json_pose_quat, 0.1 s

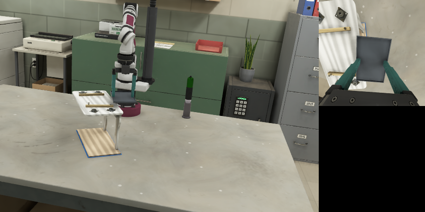R 393 90 226, 0 0 -100, -39 92 0, 71. Camera 1778 473 669, -94 -15 -32, -19 98 9
{"arm": {"position": [0.393, 0.090, 0.226], "rotation": [0.000, 0.198, -0.980, 0.002], "gripper": 0.071}}

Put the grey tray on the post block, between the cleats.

{"arm": {"position": [0.395, 0.072, 0.226], "rotation": [0.000, 0.193, -0.981, 0.003], "gripper": 0.080}}
